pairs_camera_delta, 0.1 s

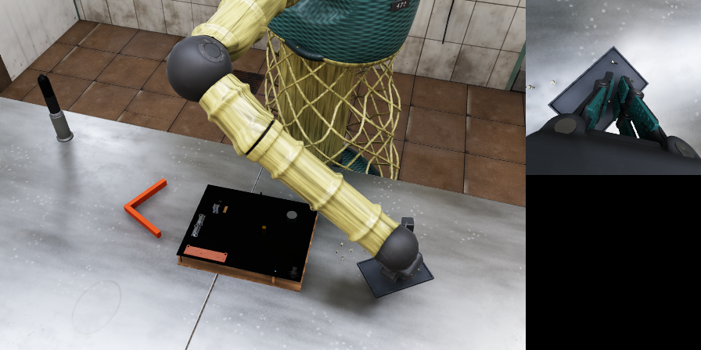R 319 208 1139, 32 32 89, 77 46 -44, 11. Base. Camera 1762, 0 -69 -73

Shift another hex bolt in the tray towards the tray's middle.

position x=+0 y=-1 z=-1 grip=+1 | base forward=+0 left=+0 turn_left=+0.0
